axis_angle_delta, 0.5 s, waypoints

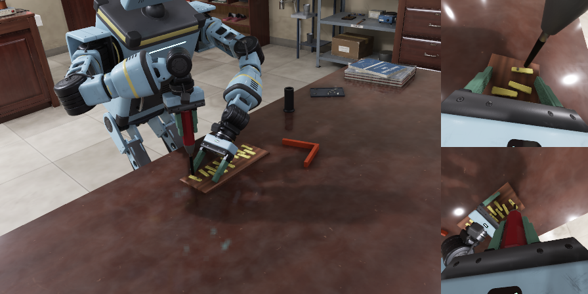R 540 -232 191, 0 -1 -100, -35 -94 1, 33. L 554 -198 27, 3 -77 -63, -100 -4 0, 89. Base. Camera 1437 -889 731, -66 58 -48, 69 72 -8

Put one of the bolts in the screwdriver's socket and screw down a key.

right position: -1.6 -0.9 -0.4; rotation: 0.27 0.23 -0.94 0.4; gripper: 0.0
left position: -0.1 0.0 -0.3; rotation: 0.62 0.77 -0.12 0.5
